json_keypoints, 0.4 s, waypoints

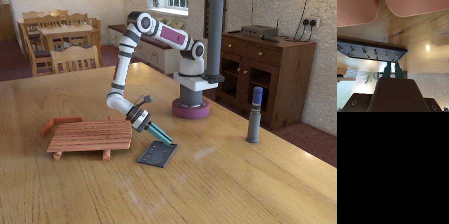R 239 225 24, -59 52 -62, -66 -75 0, 10. Camera 664 1038 550, -43 -81 -41, -88 47 -1
{"arm": {"points": [309.8, 162.7, 98.2, 248.5, 235.9, 24.0, 228.8, 213.3, 24.0]}}

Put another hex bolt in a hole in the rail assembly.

{"arm": {"points": [314.9, 167.1, 96.5, 253.8, 240.3, 22.1, 234.1, 217.7, 22.1]}}
